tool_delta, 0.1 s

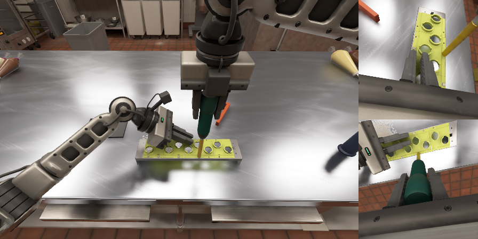R 58 226 248, 0 100 3, 100 0 0, 34. L 28 381 300, 82 57 -1, -1 0 -100, 9. Base. Head 0 45. Camera 441, 0 71 71, 100 0 0

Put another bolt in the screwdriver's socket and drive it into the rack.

R501500505500500500490 L497500501500499500501 B500500500
